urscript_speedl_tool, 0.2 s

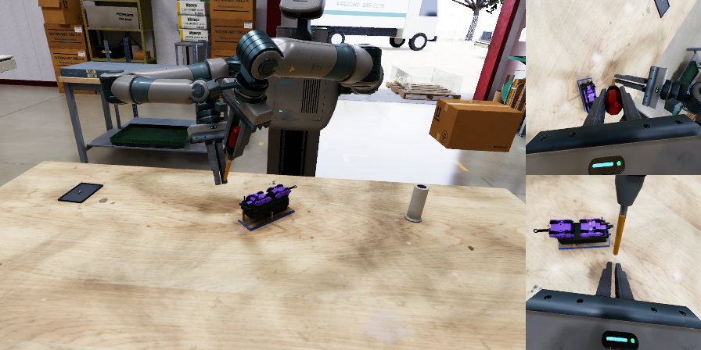R -107 434 851, 21 88 -42, -89 0 -45, 8. L -62 294 765, -22 88 42, -61 -46 65, 30. Base. Camera 527, 2 44 90, 100 -4 0

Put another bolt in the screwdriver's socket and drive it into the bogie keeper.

speedl(in_tool([-0.105, 0.083, -0.020, -0.01, -0.10, 0.09]), a=5) # right
rq_move(237) # right
speedl(in_tool([-0.101, -0.002, -0.033, 0.40, 0.07, -0.01]), a=5) # left
rq_move(215) # left
set_base([0.000, 0.000, 0.00])
